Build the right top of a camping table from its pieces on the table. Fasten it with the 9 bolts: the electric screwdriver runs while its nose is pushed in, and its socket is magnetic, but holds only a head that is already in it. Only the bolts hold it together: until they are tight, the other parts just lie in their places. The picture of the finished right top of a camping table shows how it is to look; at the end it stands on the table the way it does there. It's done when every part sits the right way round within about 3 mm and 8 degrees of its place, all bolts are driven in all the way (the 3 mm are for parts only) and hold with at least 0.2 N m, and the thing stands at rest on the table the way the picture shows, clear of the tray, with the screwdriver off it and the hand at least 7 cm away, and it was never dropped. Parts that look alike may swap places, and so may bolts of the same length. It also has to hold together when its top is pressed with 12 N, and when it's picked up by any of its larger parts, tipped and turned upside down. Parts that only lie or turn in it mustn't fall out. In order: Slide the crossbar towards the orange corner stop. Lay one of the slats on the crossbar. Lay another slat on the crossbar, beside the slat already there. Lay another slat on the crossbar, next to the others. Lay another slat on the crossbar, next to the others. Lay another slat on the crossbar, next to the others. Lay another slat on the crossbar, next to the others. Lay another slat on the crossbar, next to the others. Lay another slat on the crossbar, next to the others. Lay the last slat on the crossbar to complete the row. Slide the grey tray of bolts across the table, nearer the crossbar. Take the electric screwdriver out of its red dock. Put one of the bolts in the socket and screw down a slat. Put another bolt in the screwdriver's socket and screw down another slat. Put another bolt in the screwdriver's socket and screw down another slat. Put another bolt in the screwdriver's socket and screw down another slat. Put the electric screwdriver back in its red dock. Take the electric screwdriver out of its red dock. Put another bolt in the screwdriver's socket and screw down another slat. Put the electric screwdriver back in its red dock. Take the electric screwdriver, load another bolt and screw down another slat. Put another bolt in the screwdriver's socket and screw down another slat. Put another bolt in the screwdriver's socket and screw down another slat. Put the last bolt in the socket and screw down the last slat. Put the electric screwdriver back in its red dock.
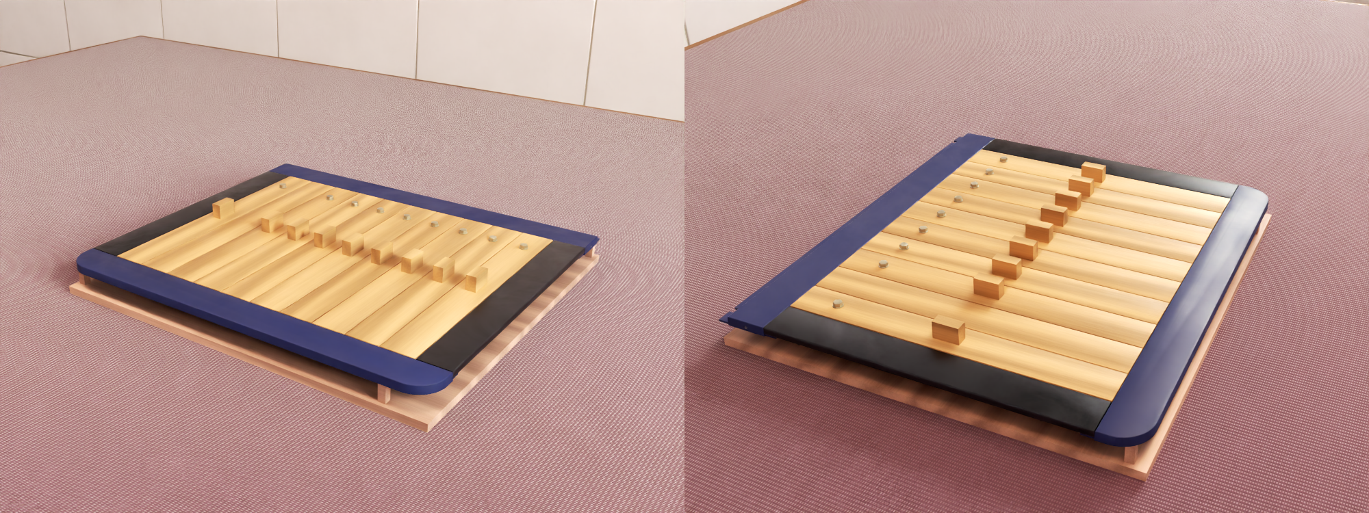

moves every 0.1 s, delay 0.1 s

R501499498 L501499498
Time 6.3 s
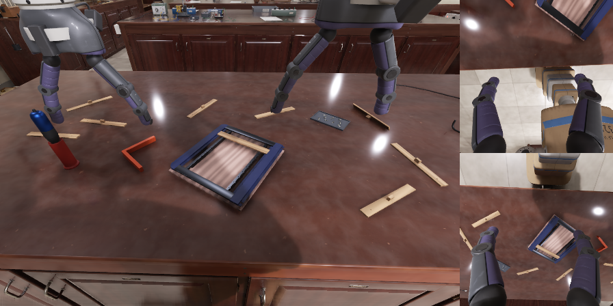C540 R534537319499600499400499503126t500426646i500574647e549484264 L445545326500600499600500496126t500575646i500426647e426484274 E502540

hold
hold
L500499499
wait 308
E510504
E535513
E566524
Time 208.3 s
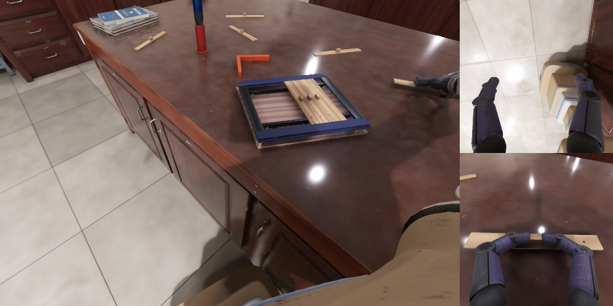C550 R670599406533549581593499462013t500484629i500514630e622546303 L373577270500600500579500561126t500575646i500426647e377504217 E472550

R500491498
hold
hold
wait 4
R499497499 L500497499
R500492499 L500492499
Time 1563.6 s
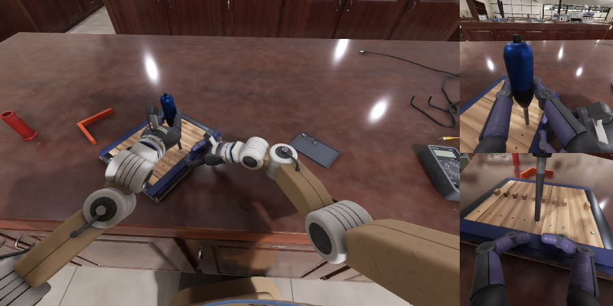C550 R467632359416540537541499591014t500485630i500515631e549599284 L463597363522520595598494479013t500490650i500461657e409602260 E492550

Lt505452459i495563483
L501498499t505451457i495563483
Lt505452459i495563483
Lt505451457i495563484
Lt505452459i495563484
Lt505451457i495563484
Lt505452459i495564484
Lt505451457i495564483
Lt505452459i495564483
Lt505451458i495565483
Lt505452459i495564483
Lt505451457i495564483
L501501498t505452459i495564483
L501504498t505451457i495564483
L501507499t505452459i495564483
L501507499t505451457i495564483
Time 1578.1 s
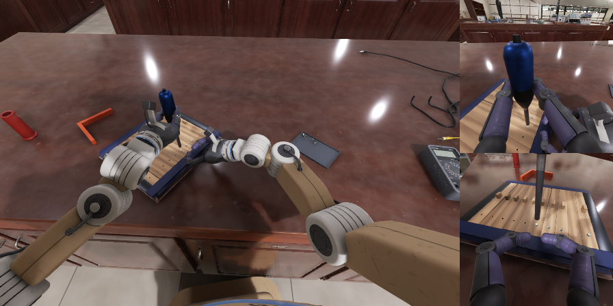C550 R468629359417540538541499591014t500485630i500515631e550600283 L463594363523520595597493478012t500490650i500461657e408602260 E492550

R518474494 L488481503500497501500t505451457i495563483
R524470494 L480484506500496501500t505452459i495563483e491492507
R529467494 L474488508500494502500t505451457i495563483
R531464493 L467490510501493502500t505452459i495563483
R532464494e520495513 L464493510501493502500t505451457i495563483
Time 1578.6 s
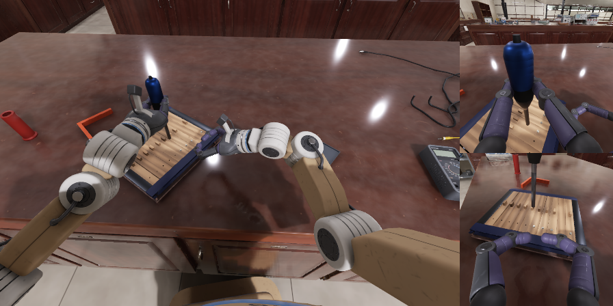C550 R479615356417540538541499591014t500485630i500515631e554602281 L455586366517520596598495483012t500490650i500462657e405599263 E492550

R531465495e529492518 L462493510500492502500t505452459i495563484
R528469495e534489519 L463494509500492502500t505451457i495563484
R525471495e532488518 L462493508500492502500t505452459i495563484
R521475495e528488515 L461492506500492502500t505451457i495564483
R515482496 L461493505500492502500t505452459i495564483
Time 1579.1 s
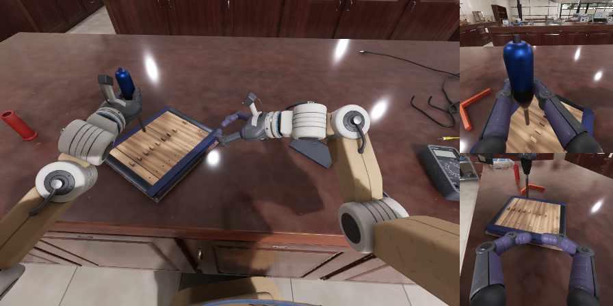C550 R495597353417540538542499591014t500485630i500515631e570598289 L433583372502520598600498498013t500490650i500461657e398596263 E492550

R510487497e515492508 L460493504500492502500t505451457i495564483e487492500
L460493503500492502500t505452459i495564483
L460493503500492501500t505451457i495563483
R500498499 L461494502500492501500t505452459i495563483
L461493500500492502500t505451457i495563483e489493498
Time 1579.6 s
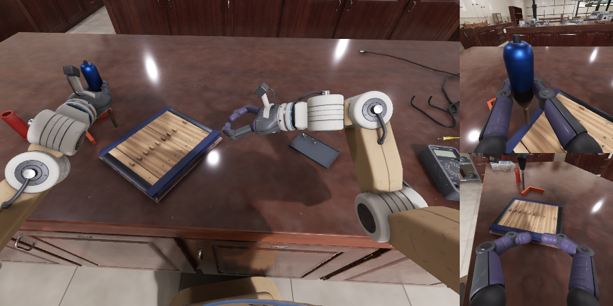C550 R498594353417540538541499591014t500485630i500515631e574596290 L414581375489520597599501511012t500490650i500462657e393593262 E492550

L461493498500492502500t505452459i495563483
L459492497500492501500t505451457i495563483
L461493496500492501500t505452459i495563483e490494497
L462493495500492501500t505451457i495563483
L462493494500492501500t505452459i495563483
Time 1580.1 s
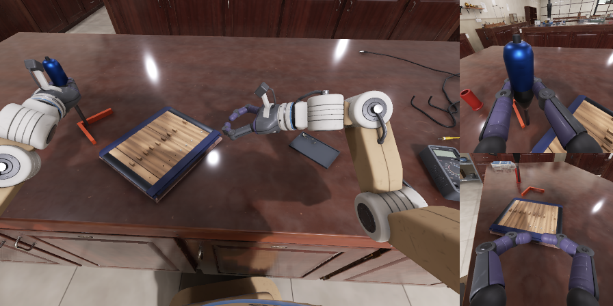C550 R498594353417540538541499591014t500485630i500515631e575596290 L393579374475520595597502525012t500490650i500462657e387590260 E492550

L461492492500492501500t505451457i495563483e490493495
L461492491500492501500t505452459i495563484
L463493491500493501500t505451457i495563484
L463493490500492501500t505452459i495563484
L462492489500492500500t505451457i495564483e490493495
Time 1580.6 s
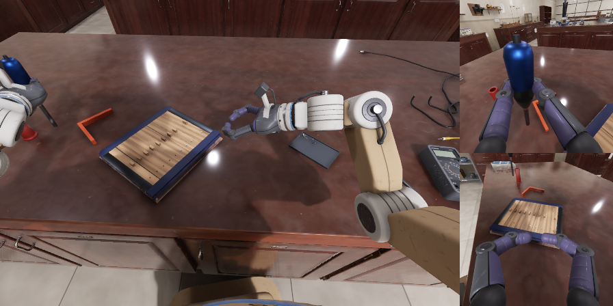C550 R498594353417540537541499591014t500485630i500515631e575596290 L372576371463519591593504537013t500490650i500461657e382587256 E492550

L461492488500492500500t505452459i495564483
L462492487500492500500t505451457i495564483
L462493485500492500500t505452459i495564483
L465493484500493500500t505451457i495563483e491494493
L465493483500492501500t505452459i495563483
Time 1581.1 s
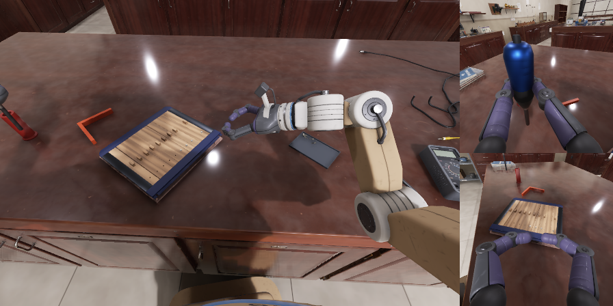C550 R498594353417540537541499591014t500485630i500515631e575596290 L352574365450519585586503550012t500490650i500462657e377585253 E492550

L466493482501492500500t505451457i495563483
L465492481501492500500t505452459i495563483
L465492480500493500500t505451457i495563483e492492492
L466492479500493500500t505452459i495563483
L467491478501493499500t505451457i495563483
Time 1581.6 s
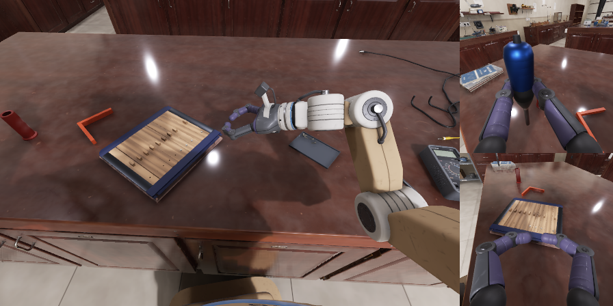C550 R498594353417540537541499591014t500485630i500515631e575596290 L332571356439519577579502561012t500490650i500462657e373582248 E492550

L468491477501492499500t505452459i495563483
L469492476500492499500t505451457i495563483e493494492
L469492475500492499500t505452459i495563483
L470493475501493499500t505451457i495563483
L470492474501493499500t505452459i495563484
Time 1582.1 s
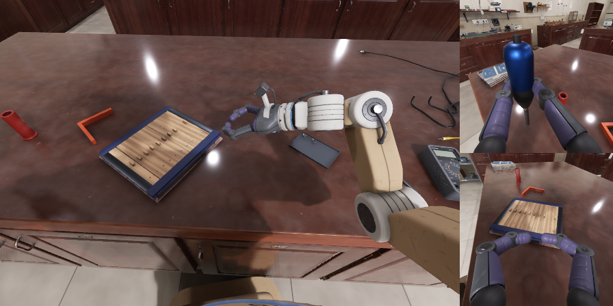C550 R499594353417540537541499591014t500485630i500515631e575596291 L315568345430519569570500571012t500490650i500462657e369579242 E492550

L470491472501493499500t505451457i495563484e493493490
L471490471501493499500t505452459i495563484
L473492472501493499500t505451457i495564483
L478493476501494499500t505452459i495564483
L482494480501495499500t505451457i495564483
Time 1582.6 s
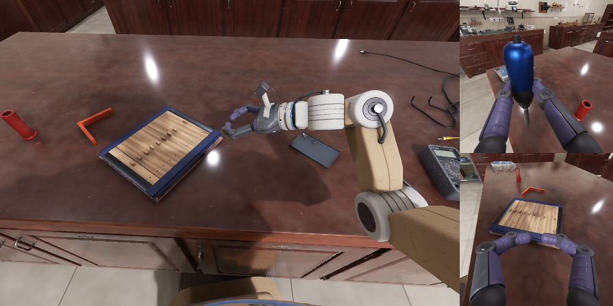C550 R499593353417540538541499591014t500485630i500515631e575596291 L299565331423519561561497579013t500490650i500461657e366576237 E492550

L488494486500496500500t505452459i495564483
L493496490500497500500t505451457i495563483
Lt505452459i495563483e499496499
Lt505451457i495563483
Lt505452459i495563483
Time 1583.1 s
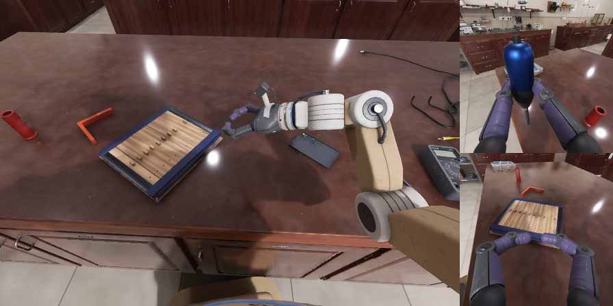C550 R499594353417540537541499591014t500485630i500515631e575596291 L292564325420520556556495582012t500490650i500462657e365575235 E492550

Lt505451457i495563483
R501498499 L501497499t505452459i495563483
Lt505451457i495563483
Lt505452459i495563483
Lt505451457i495563483
Lt505452459i495563483
Lt505451457i495563483 B500501498
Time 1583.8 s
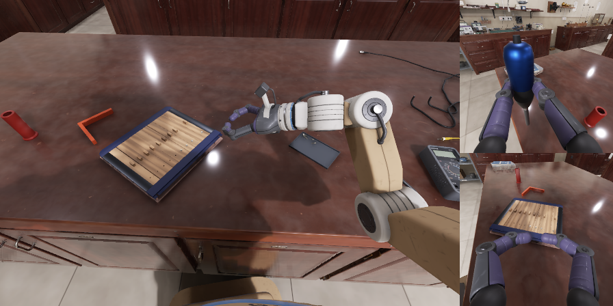C550 R499594353417540538541499591014t500485630i500515631e575596291 L292564325420520556556495583012t500490650i500462657e365575235 E492550

Lt505452459i495563483 B500505488
Lt505451457i495563483 B500511472
Lt505452459i495563483 B500518455
Lt505451457i495563483 B500523443
Lt505452459i495563484 B500527435
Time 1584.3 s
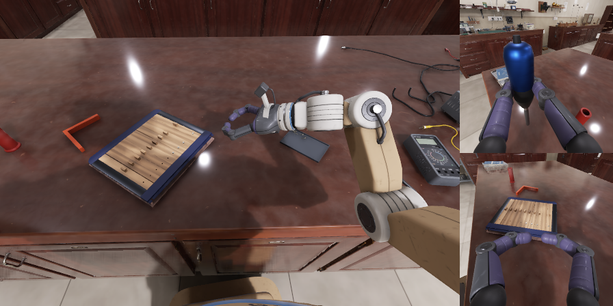C550 R498594353417540538541499591014t500485630i500515631e574596293 L292564325420519556556495582012t500490650i500462657e366575232 E492550

Lt505451457i495563484 B500528433
Lt505452459i495563484 B499526437
L503496499500501500500t505451457i495564483 B499522446
L503496498t505452459i495564483 B500516459
Lt505451457i495564483 B500510476
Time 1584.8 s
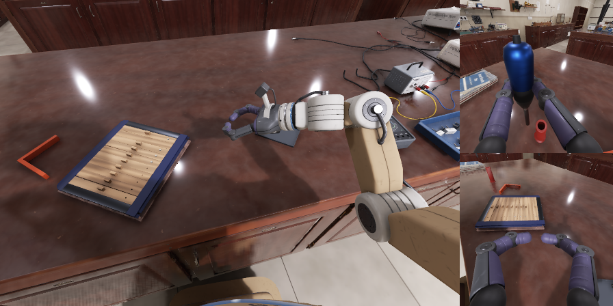C550 R499594353417540538541499591014t500485630i500515631e576597291 L292564325420520557557495582012t500490650i500461657e366575235 E492550

Lt505452459i495564483
Lt505451457i495563483
Lt505452459i495563483
Lt505451457i495563483
Lt505452459i495563483
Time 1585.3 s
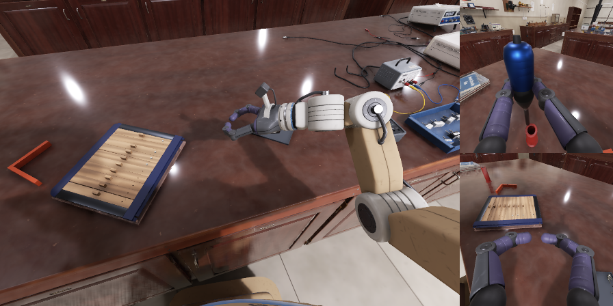C550 R499594353417540538541499591014t500485630i500515631e575597291 L292564325420520557557495582012t500490650i500462657e365575235 E492550

Lt505451457i495563483
Lt505452459i495563483
Lt505451457i495563483
Lt505452459i495563483
Lt505451457i495563483
Lt505452459i495563483
Lt505451457i495563483
Lt505452459i495563483
Lt505451457i495563483
Lt505452459i495563483
Lt505451457i495563483
Lt505452459i495563483
Lt505451457i495563483 E508500
Lt505452459i495563483 E532500
Lt505451457i495563483 E565500
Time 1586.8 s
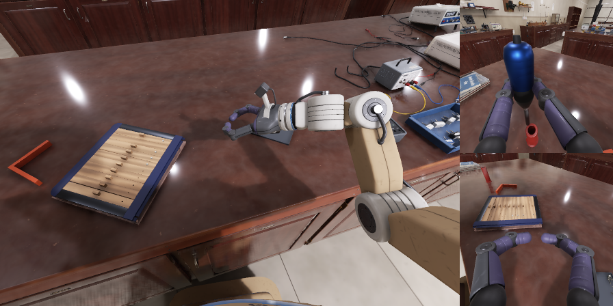C550 R499594353417540538541499591014t500485630i500515631e575596290 L292564326420520557557495582012t500490650i500462657e365575235 E492550

Lt505452459i495563483 E596500
Lt505451457i495563483 E611500
Lt505452459i495563483 E608500
Lt505451457i495563483 E585500
Lt505452459i495563483
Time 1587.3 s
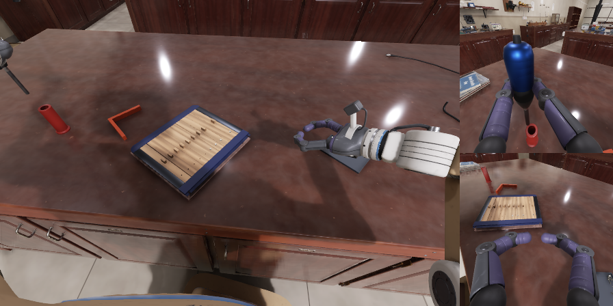C550 R551594341441540570576499565014t500485630i500515631e593596252 L352564405453520586587495549012t500490650i500462657e379575292 E518550

Lt505451457i495563483
Lt505452459i495563483
Lt505451457i495563483
Lt505452459i495563483
Lt505451457i495563484
Lt505452459i495563484
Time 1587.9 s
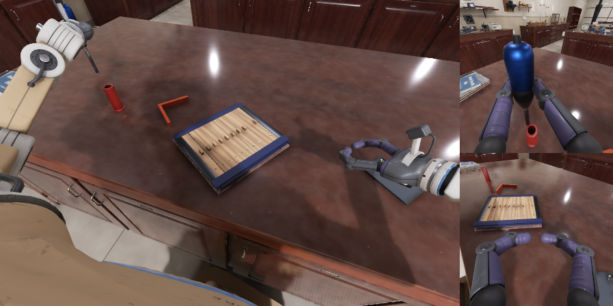C550 R569594330454540579587499550014t500485630i500515631e594596235 L385564428468520593594495533013t500490650i500461657e391575312 E528550

Lt505451457i495563484
Lt505452459i495564483
L501499498t505451457i495564483
L501501498t505452459i495564483
L502506499t505451457i495564483
L503510500t505452459i495563483
L503512501t505451457i495563483
L503512501500500500500t505452459i495563483
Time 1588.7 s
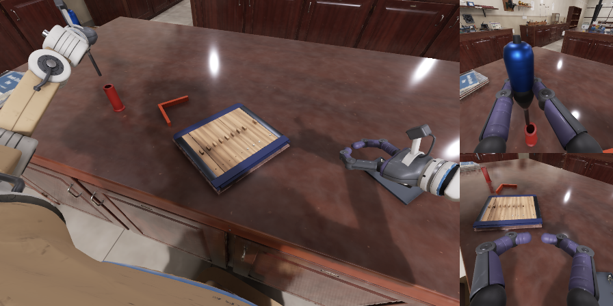C550 R569594330454540579587499550014t500485630i500515631e594596235 L386568429468520593594495533012t500490650i500462657e392576312 E528550

L503509500t505451457i495563483
L502506499t505452459i495563483
L501502498t505451457i495563483
Lt505452459i495563483
Lt505451457i495563483
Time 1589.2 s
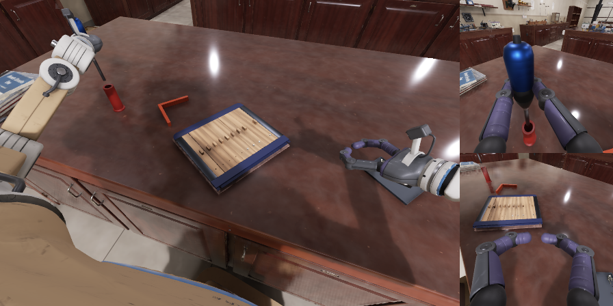C550 R569594330454540579587499550014t500485630i500515631e594596235 L387573430469520593594495533012t500490650i500462657e393578312 E528550

Lt505452459i495563483
Lt505451457i495563483
Lt505452459i495563483
Lt505451457i495563483
Lt505452459i495563483
Lt505451457i495563483
Lt505452459i495563483
Lt505451457i495563483
Lt505452459i495563483
Lt505451457i495563483
Lt505452459i495563483
Lt505451457i495563483
L501499498t505452459i495563483
L501503498t505451457i495563483
L501509498t505452459i495563483
L500513498t505451457i495563483
L500516498t505452459i495563483e501503499
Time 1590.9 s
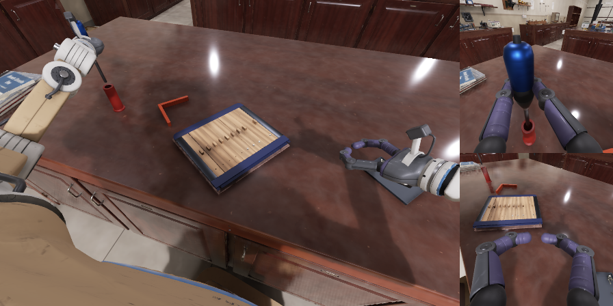C550 R569594330454540579587499550014t500485630i500515631e594596235 L387576430469520593594495533012t500490650i500462657e393579311 E528550

L501519498t505451457i495563484
L501523498499500500500t505452459i495563484
L501526498t505451457i495563484
L501529498t505452459i495564483
L500528498t505451457i495564483
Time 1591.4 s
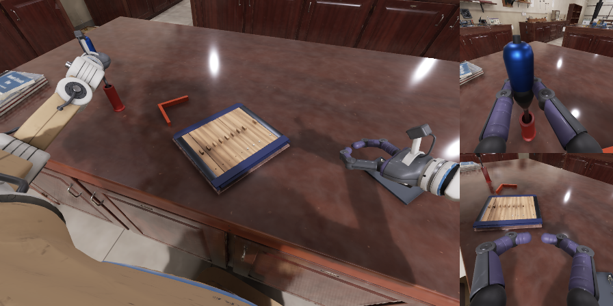C550 R569594330454540579587499550014t500485630i500515631e594596235 L387589430469521593594495533013t500490650i500461657e396584310 E528550

L500524498t505452459i495564483
L500517498t505451457i495564483
L500510498t505452459i495563483
L500503498t505451457i495563483
Lt505452459i495563483
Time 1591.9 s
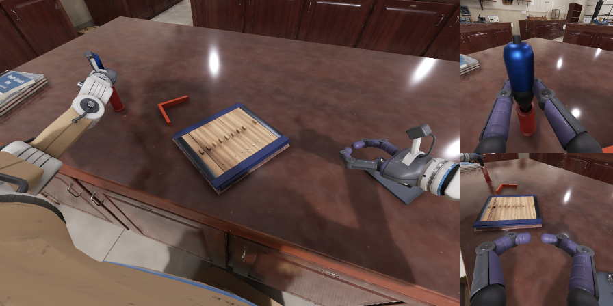C550 R569594330454540579587499550014t500485630i500515631e594596235 L387600430469521593594495533012t500490650i500462657e399587309 E528550

Lt505451457i495563483
Lt505452459i495563483
Lt505451457i495563483
Lt505452459i495563483
L501498498t505451457i495563483e500497502
L501500498t505452459i495563483
L500502499t505451457i495563483
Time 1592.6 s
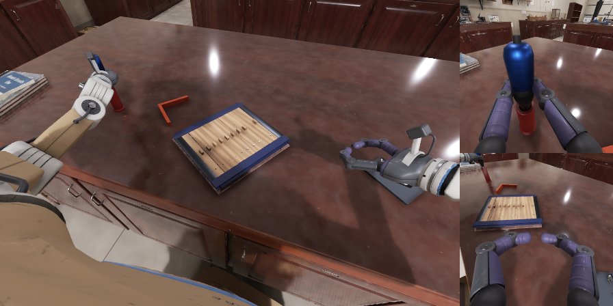C550 R569594330454540579587499550014t500485630i500515631e594596235 L387601430469521593594495533012t500490650i500462657e398586309 E528550

L500503499t505452459i495563483
L500502498t505451457i495563483
L501501497t505452459i495563483
L500500498t505451457i495563483
L500499498t505452459i495563483
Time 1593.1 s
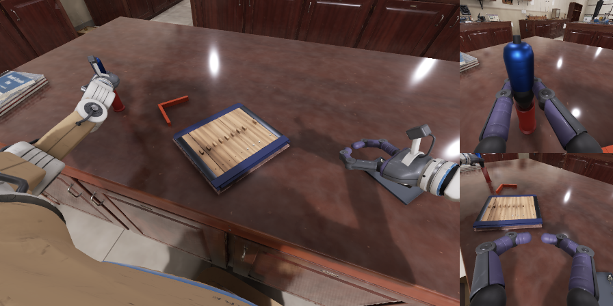C550 R569594330454540579587499550014t500485630i500515631e594596235 L387603430469521593594495533012t500490650i500462657e399587309 E528550

L500499498t505451457i495563483
L500499498t505452459i495563483
L501500498t505451457i495563483
L501500498t505452459i495563483
Lt505451457i495563483
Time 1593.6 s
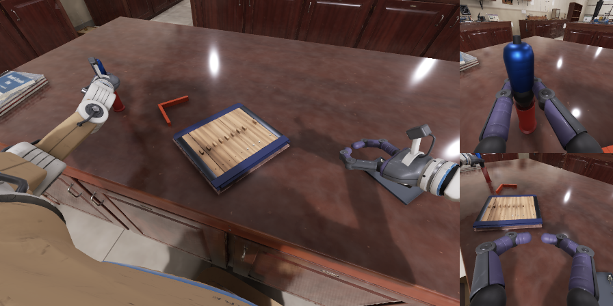C550 R569594330454540579587499550014t500485630i500515631e594596235 L387604430469520593594495533012t500490650i500462657e400587309 E528550

L501499498t505452459i495563483
Lt505451457i495563483
Lt505452459i495563483
L500497498t505451457i495563483
Lt505452459i495563483
Lt505451457i495563483
Lt505452459i495563483
Lt505451457i495563483
Lt505452459i495563483
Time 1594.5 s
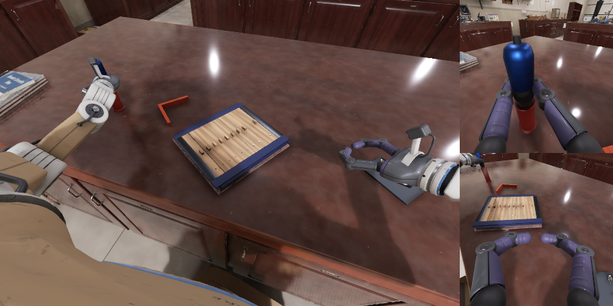C550 R569594330454540579587499550014t500485630i500515631e594596235 L387605430469521593594495533012t500490650i500462657e400587309 E528550

Lt505451457i495563483
Lt505452459i495563483
Lt505451457i495563483
Lt505452459i495563483
Lt505451457i495563483
L501498498t500472483i500520500
Lt500486493i500514500
L500498498500500500500t500515505i500498500
Lt500549507i500486496
Lt500581497i500471491
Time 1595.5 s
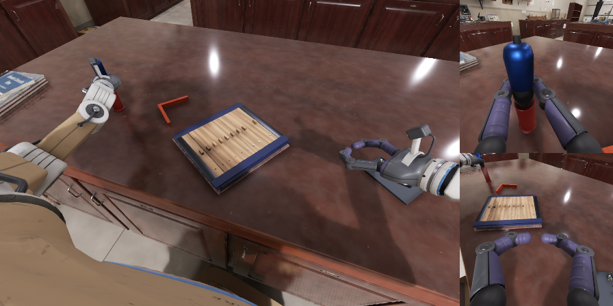C550 R569594330454540579587499550014t500485630i500515631e594597235 L387605430469520593594495533025t500498652i500456657e400587310 E528550

Lt500567491i500473491
Li500482493
hold
hold
hold
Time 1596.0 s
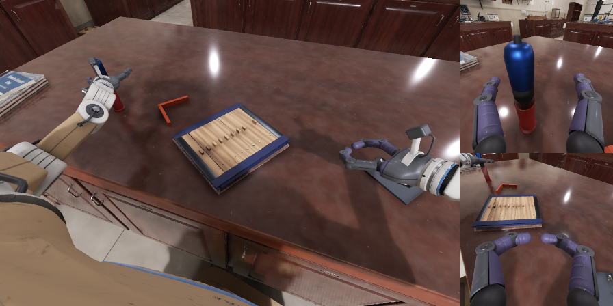C550 R569594330454540579587499550014t500485630i500515631e594596235 L387605430469521593594495533126t500574646i500427647e400587310 E528550

hold
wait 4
L502498497502500501500
L503499496503500503500t500495500i500504500
L504499495503500504500t500494500i500505500
L504499494504500504500
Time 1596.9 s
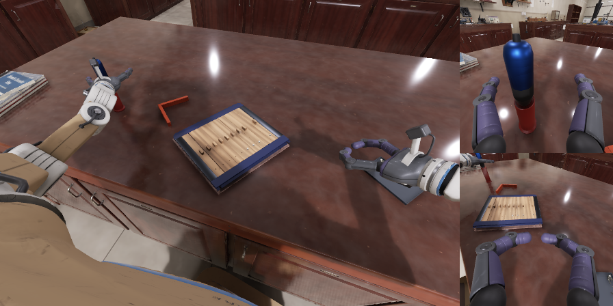C550 R569594330454540579587499550014t500485630i500515631e594596235 L387605430468518593594496533126t500573646i500428647e400588309 E528550

L505499494504500504500t500495502i500507502
L504499495504500504500t500487503i500520504
Lt500482503i500527504
Lt500487502i500520502
Lt500512497i500484496
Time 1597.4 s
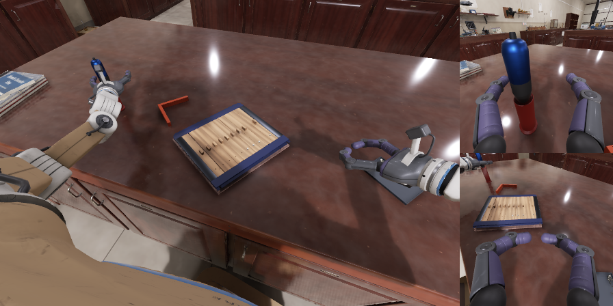C550 R569594330454540579587499550014t500485630i500515631e594596235 L389605428468511594595500533086t500554649i500452651e401590308 E528550

L501498498i500476495
Li500477495
Li500492498
Lt500502500i500500499
Lt500501500i500502500
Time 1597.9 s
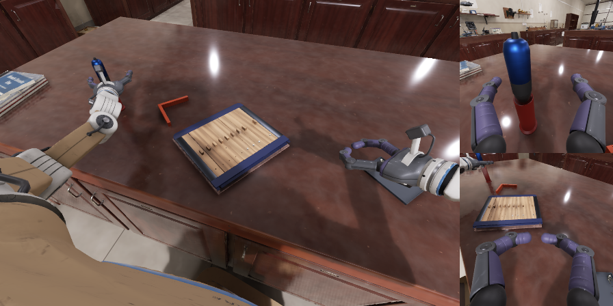C550 R569594330454540579587499550014t500485630i500515631e594596235 L389605428468511594595500533122t500569646i500430646e401590308 E528550

Lt500499500
Lt500491503i500505502
Lt500462509i500515506
Lt500434505i500538510
Lt500417489i500551507
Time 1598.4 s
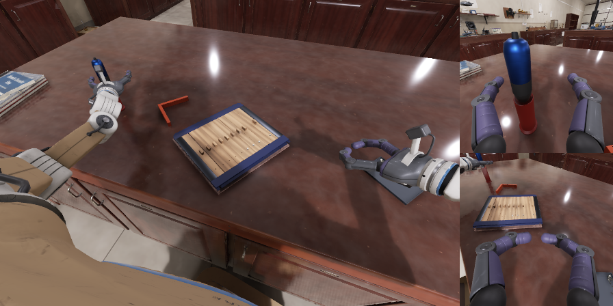C550 R569594330454540579587499550014t500485630i500515631e594596235 L389605428468511594595500533103t500556651i500437649e401590308 E528550

Lt500428475i500541503
Lt500460480i500533499
Lt500461477i500540499
Lt500461475i500545499
Lt500458472i500552497
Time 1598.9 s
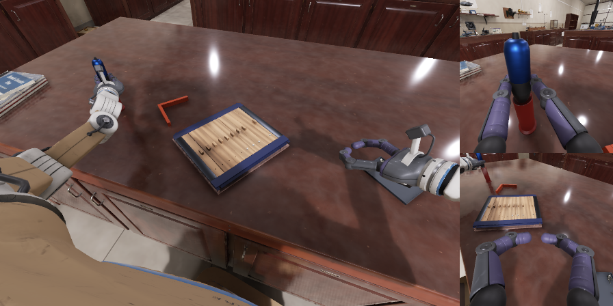C550 R569594330454540579587499550014t500485630i500515631e594596235 L389605428468511594595500532029t500493651i500448656e401590308 E528550

Lt500456469i500557496
Lt500454467i500562494
Lt500450461i500562494
Lt500451462i500569490
Lt500450461i500572488
Lt500449460i500573487
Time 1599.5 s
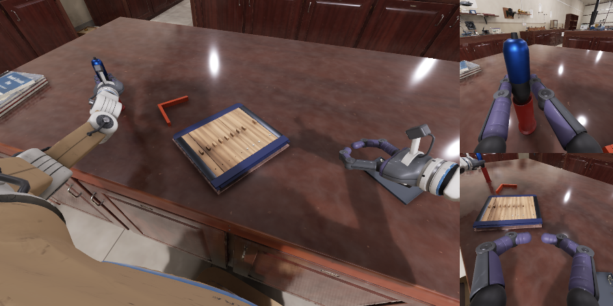C550 R569594330454540579587499550014t500485630i500515631e594596235 L389605428468511594595499532028t500494651i500449656e401590308 E528550

Lt500448458i500577484
L499497498t500448459
L499496498t500447455i500575485
L500491498t500447456i500576482
L501485497t500445454i500575483
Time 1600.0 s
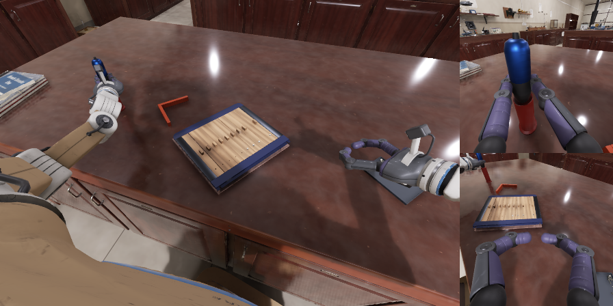C550 R569594330454540579587499550014t500485630i500515631e594596235 L389605428468511594595500532027t500495651i500452656e401590308 E528550

L501477498t500446455i500577481
L501469498t500445453i500576482
L501464499i500577480
L501462499500500501500t500444451i500576481e490487504
L501460499t500444452i500578480
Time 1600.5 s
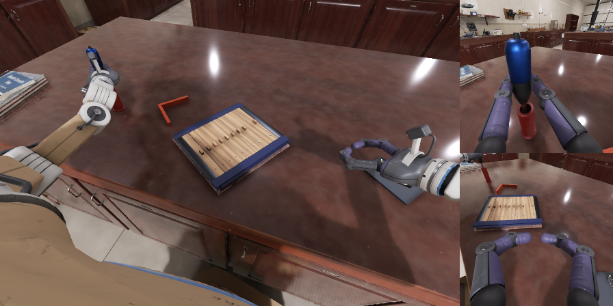C550 R569594330454540579587499550014t500485630i500515631e594596235 L389594428467511594594499533026t500495651i500453656e398588307 E528550

L500458498t500443449i500576481
L500462498t500444450i500577480
L500467498t500443449i500576481e494489505
L500475498i500578480
L500483498i500576481
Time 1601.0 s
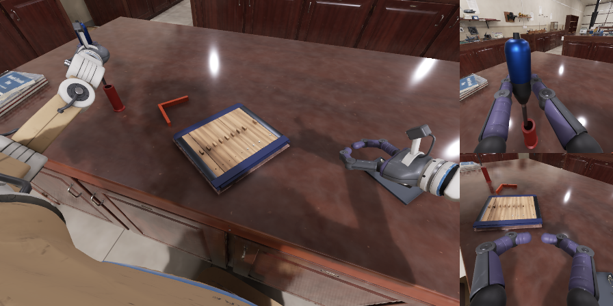C550 R569594330454540579587499550014t500485630i500515631e594596235 L389576428467511594594500533026t500495651i500453656e393581309 E528550

L500489498i500578480
L501494498t500443448i500576481
Li500578480
Lt500443449i500576481
Li500578480
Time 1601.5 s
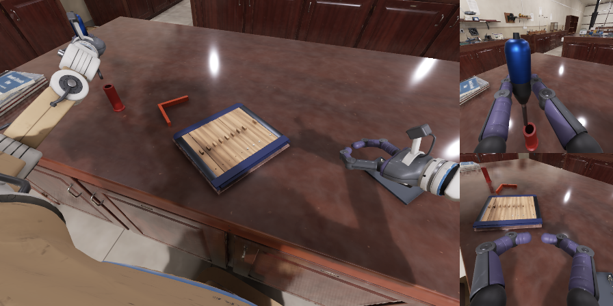C550 R569594330454540579587499550014t500485630i500515631e594596235 L389571427468511594595500533026t500495651i500453656e392580309 E528550

Lt500443448i500576481
Lt500443449i500578480
Lt500443448i500576481
Li500578480
Lt500444450i500576481
Lt500443449i500578480
Li500576481
Lt500444451i500578480
Lt500443448i500576481
Lt500443449i500578480
Li500576481
Li500578480
Li500576481
Li500578480
Li500576481
Lt500443448i500578480
Lt500444450i500576481
Lt500443449i500578480
Li500576481
Lt500444450i500578480
Lt500443449i500576481
Li500578480
Lt500444450i500576481
Lt500443449i500578480
Li500576481
Lt500444450i500578480
Lt500443449i500576481
Li500578480
Lt500444450i500576481
Lt500443449i500578480
Li500576481
Lt500444450i500578480
Lt500443449i500576481
Li500578480
Lt500444450i500576481
Lt500443449i500578480
Li500576481
Lt500444450i500578480
Lt500443449i500576481
Li500578480
Lt500444450i500576481
Lt500443449i500578480
Li500576481
Lt500444450i500578480
Lt500443449i500576481
Li500578480
Lt500444450i500576481
Lt500443449i500578480
Li500576481
Lt500444450i500578480
Lt500443449i500576481
Li500578480
Lt500444450i500576481
Lt500443449i500578480
Li500576481
Lt500444450i500578480
Lt500443449i500576481
Li500578480
Lt500444451i500576481
Lt500443449i500578480
Lt500443448i500576481
Lt500444450i500578480
Lt500443449i500576481
Li500578480
Lt500444450i500576481
Lt500443449i500578480
Li500576481
Lt500444450i500578480
Lt500443448i500576481
Li500578480
Lt500444450i500576481
Lt500443449i500578480
Li500576481 E498500
Lt500444450i500578480 E482500
Lt500443449i500576481 E452500
Li500578480 E418500
Lt500444450i500576481 E394500
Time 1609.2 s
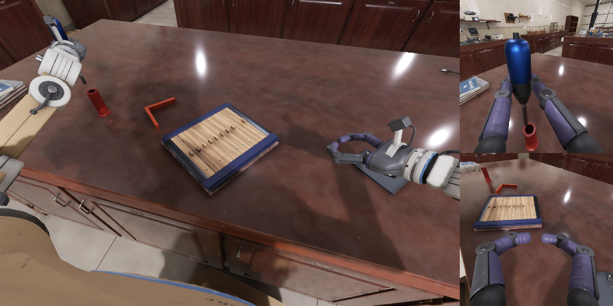C550 R558594337446540574581499559014t500485630i500515631e594596245 L370571415458511590591500542026t500495651i500453656e385580298 E522550

Lt500443449i500578480 E388500
Li500576481 E402500
Lt500444450i500578480 E434500
Lt500443449i500576481
Li500578480
